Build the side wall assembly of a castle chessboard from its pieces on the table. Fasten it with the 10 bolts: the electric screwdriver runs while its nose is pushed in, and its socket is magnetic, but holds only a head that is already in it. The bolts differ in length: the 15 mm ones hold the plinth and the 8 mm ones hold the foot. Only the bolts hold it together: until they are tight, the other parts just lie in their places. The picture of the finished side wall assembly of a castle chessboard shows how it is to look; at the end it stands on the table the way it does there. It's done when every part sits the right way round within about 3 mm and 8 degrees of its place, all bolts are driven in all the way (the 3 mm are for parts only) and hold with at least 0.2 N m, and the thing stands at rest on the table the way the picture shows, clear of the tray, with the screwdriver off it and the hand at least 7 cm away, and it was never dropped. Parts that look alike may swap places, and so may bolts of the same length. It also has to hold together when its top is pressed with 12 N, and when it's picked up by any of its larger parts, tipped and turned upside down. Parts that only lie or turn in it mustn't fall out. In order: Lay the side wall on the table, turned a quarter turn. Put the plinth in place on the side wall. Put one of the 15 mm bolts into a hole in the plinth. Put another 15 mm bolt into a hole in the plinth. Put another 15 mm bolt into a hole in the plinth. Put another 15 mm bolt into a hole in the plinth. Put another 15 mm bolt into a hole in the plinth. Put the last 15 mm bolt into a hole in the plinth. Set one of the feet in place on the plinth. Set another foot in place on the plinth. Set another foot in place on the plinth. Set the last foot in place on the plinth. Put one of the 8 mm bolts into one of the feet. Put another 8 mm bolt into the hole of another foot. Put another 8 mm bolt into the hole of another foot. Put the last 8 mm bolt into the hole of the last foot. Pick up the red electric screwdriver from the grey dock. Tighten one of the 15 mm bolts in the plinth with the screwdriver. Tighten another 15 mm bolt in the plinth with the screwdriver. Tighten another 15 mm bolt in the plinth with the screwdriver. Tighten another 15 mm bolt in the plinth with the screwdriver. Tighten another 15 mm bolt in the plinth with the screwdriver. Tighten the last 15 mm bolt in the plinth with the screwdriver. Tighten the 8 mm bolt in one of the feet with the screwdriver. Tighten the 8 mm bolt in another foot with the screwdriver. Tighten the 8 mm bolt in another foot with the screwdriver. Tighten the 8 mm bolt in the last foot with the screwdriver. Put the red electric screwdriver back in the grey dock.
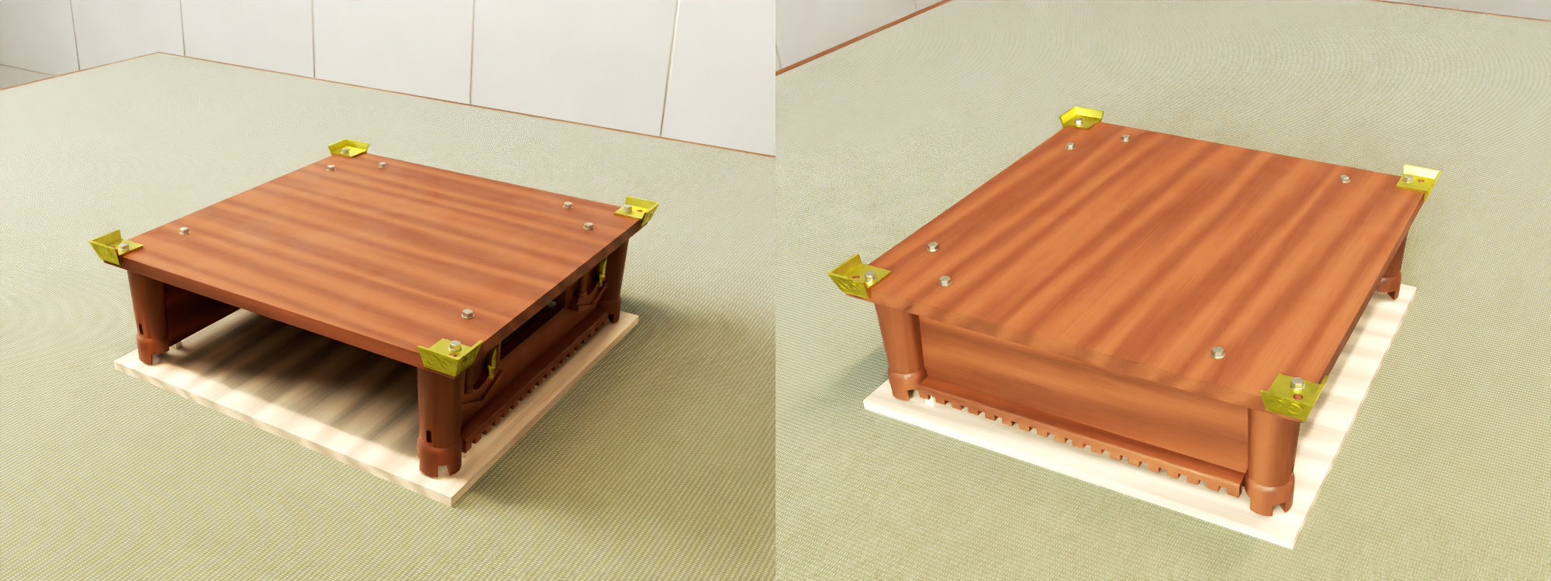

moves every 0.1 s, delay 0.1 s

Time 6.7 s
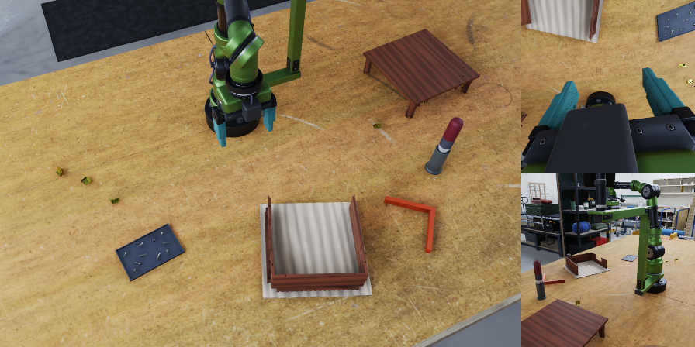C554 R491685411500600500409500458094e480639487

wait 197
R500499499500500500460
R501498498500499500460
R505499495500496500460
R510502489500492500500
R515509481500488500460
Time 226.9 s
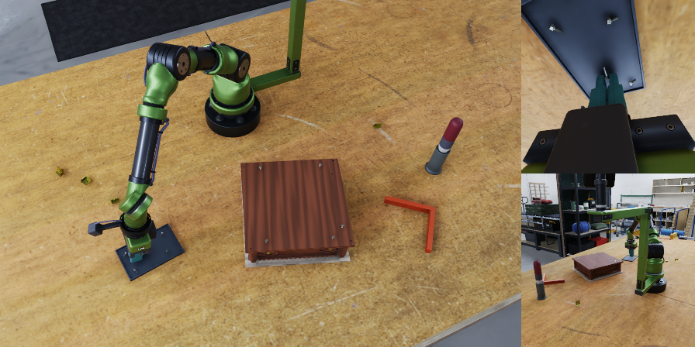C554 R422767380481598492542500409006e450667446

R512477505498498504500
R520475509497497506500
R529474512496497509500
R535476514495496511500
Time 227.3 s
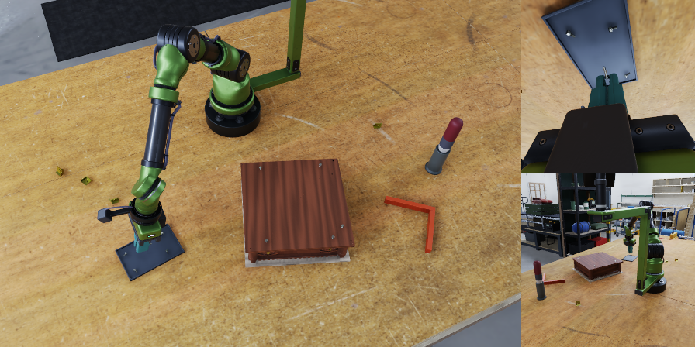C554 R428757383474596487545500411006e456660452

R540478515494495512500
R542481516493495512500
R543483517493496512500
R543484517493496512500
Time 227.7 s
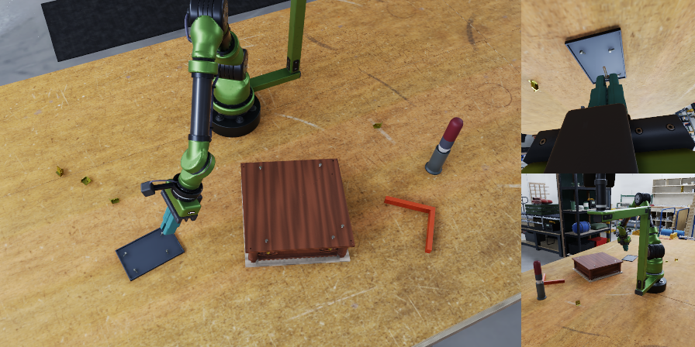C554 R446747389459588475551499414006e472648462

R543486518492495512500
R544488519492495512500
R544488519491496512500
R544488518491495512500
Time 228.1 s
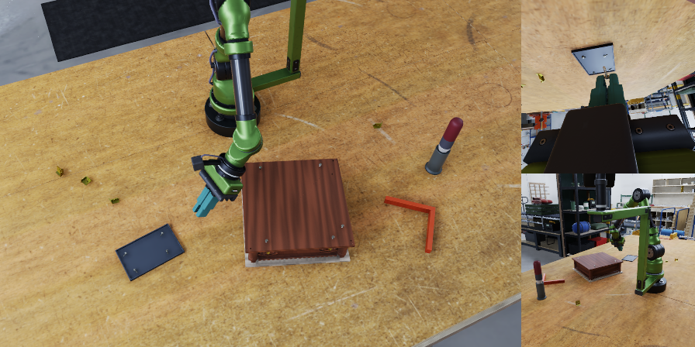C554 R465741398447575461558499418006e483643473

R544489517491495512500
R545490516491495511500
R545492516491495511500
R545492516490495511500
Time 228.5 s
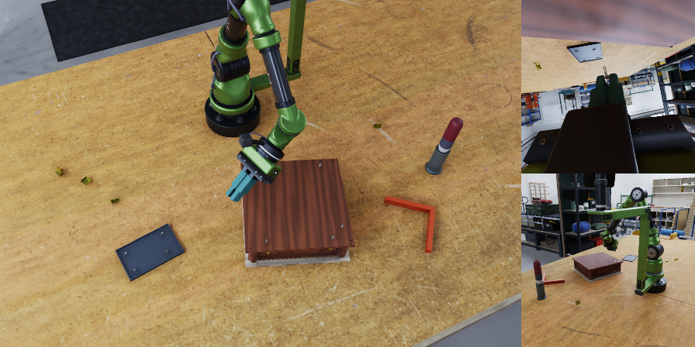C554 R485736406439559447565497424006e491643477

R545492518490495511500
R546492518490495511500
R547493518490495511500
R547494517489496511500
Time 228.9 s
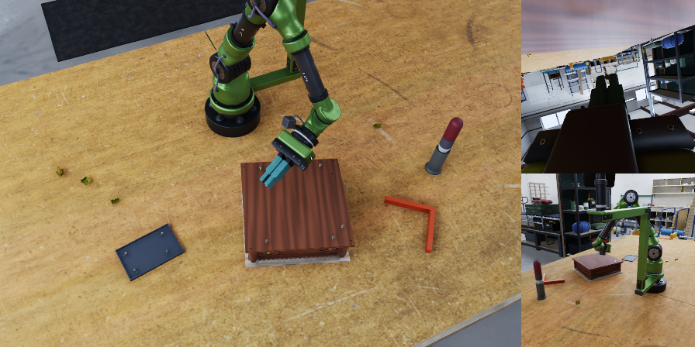C554 R505733414436539434571497429006e502646476

R547496516489495511500
R547497516489495510500
R547498517489495510500e540525508
R546501518488495510500
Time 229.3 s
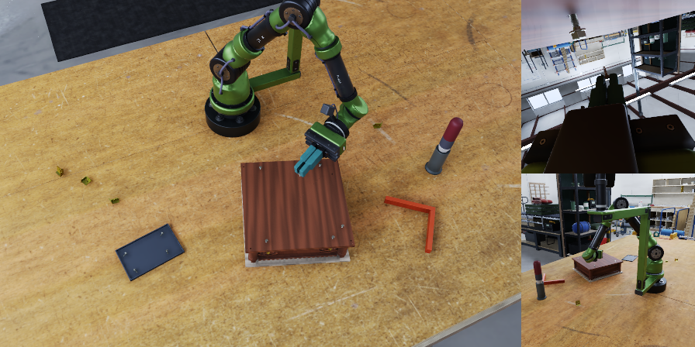C554 R525731421437517425576497435006e520654477

R543505517489495509500
R537509515491495507500
R528512511493497505500
R518511507495498504500
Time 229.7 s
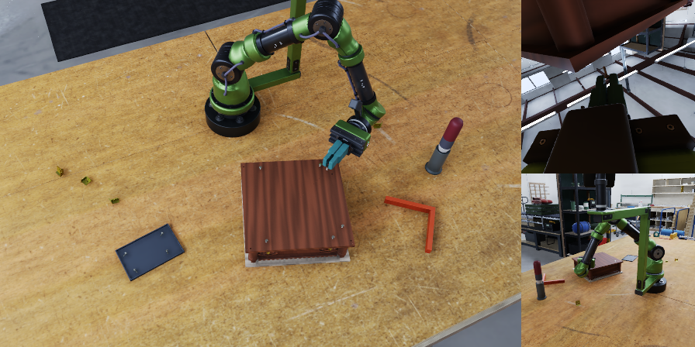C554 R543734429441498419581497441006e536667484

R509508504
R504505502
R501503501500500500500
hold
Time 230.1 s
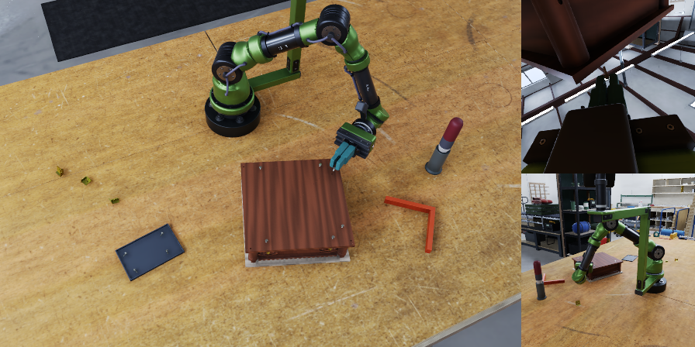C554 R547737430442494419582497442006e542673487

hold
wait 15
R500502501
R501504502
R501505502
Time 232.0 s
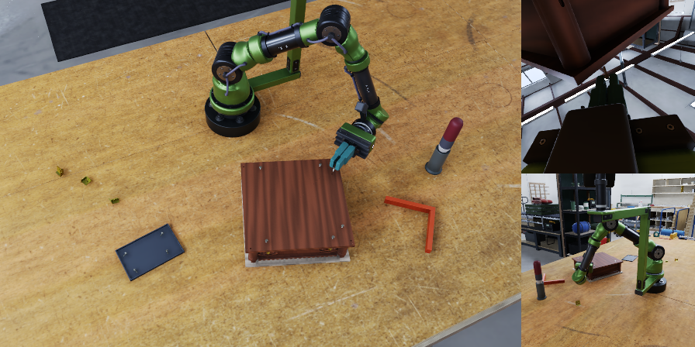C554 R547737431442493419582497442006e542674487

R500505501
R499505500
R499504499
R500503499
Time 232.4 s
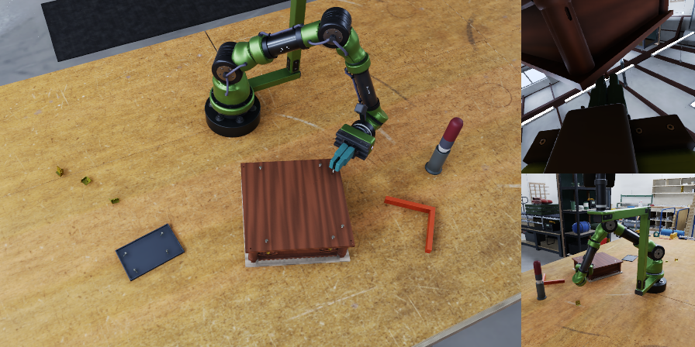C554 R547740431442493419582497442006e543675487

R500503500
R500503500
R500503500
R500502500
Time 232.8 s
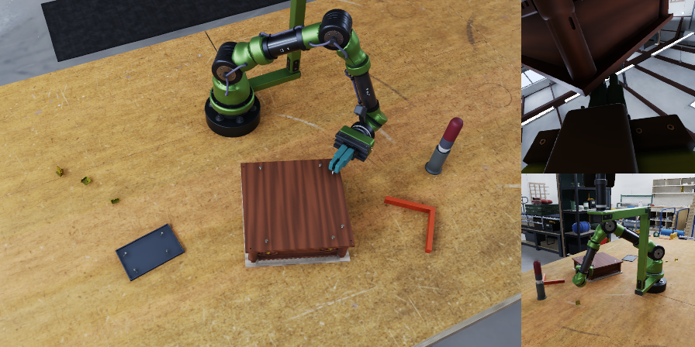C554 R547741431442493419582497442006e544676486

R500502500
R500502500
hold
hold
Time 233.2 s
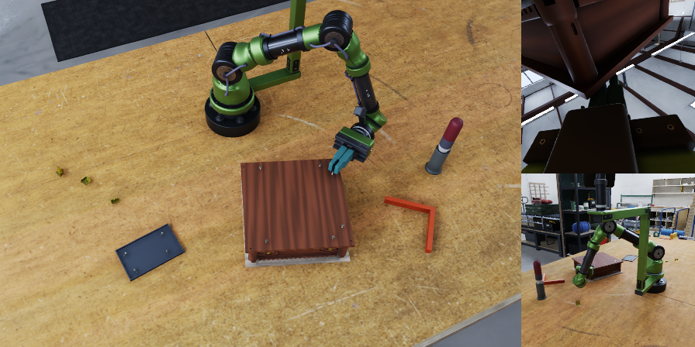C554 R546742431442493419581497442006e544677486

hold
hold
hold
hold
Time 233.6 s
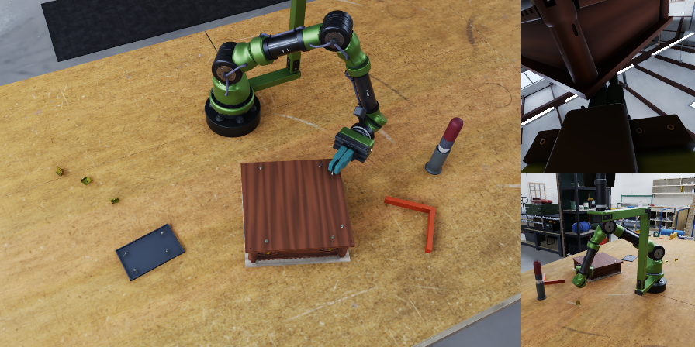C554 R546742431442493419581497442006e544677486

R500502500
R500503500
R500503500
R500502500500500500515
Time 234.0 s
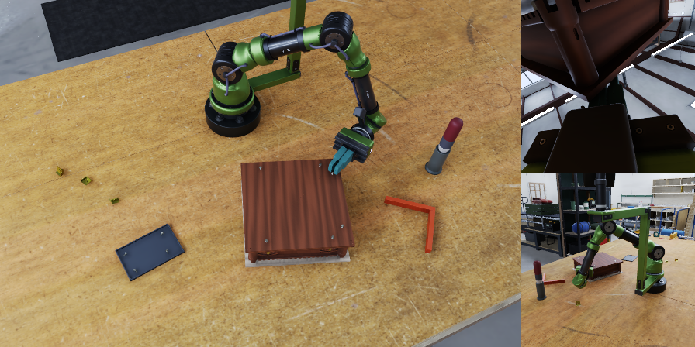C554 R546743431442493419582497442006e544678486

R500502500500500500504
R500501500
R500499500e499500497
R500497500500500500518
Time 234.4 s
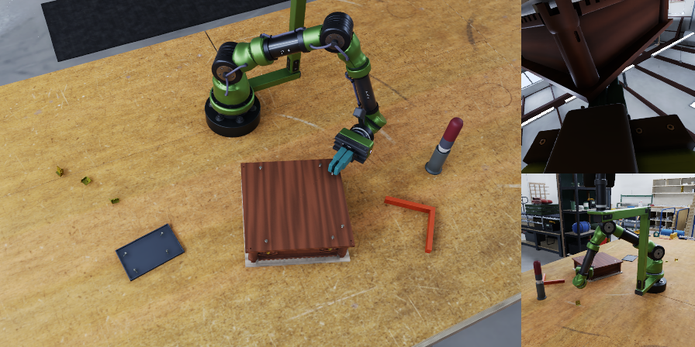C554 R547743431442494419582497442010e545678486

R500493501
R501488502
R502486503
R503486503
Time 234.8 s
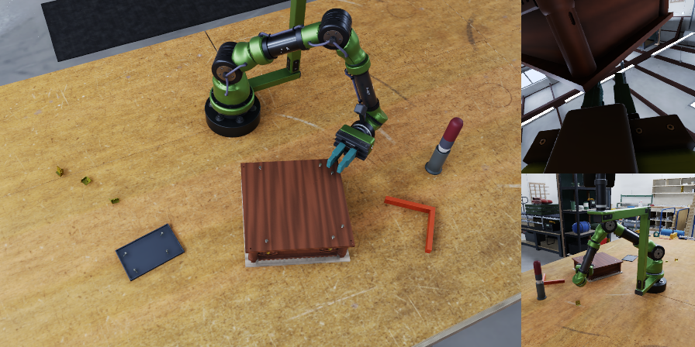C554 R547739432442494419582497442024e543676486

R502490503
R501494502
R500497501
hold
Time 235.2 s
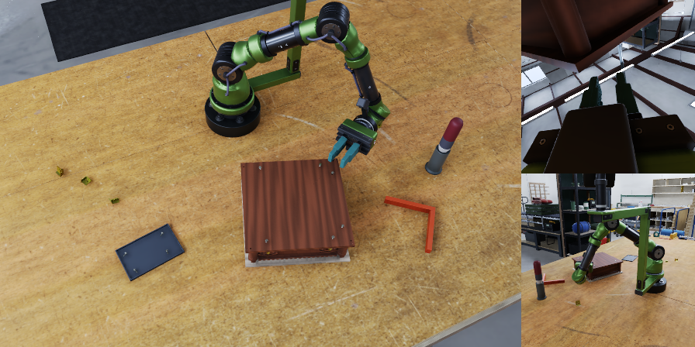C554 R548735433442494419582497442024e542673488

hold
hold
hold
hold
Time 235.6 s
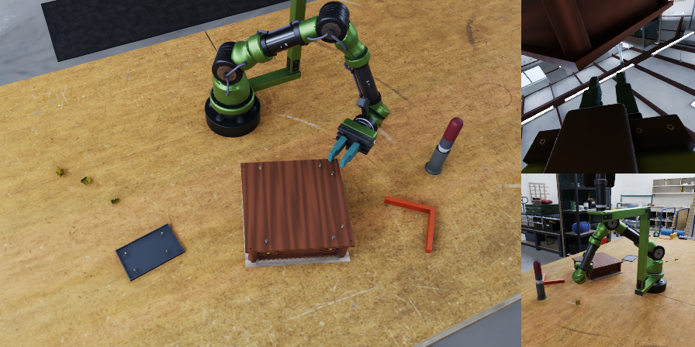C554 R547735433442493419582497442024e542672488

hold
hold
hold
hold
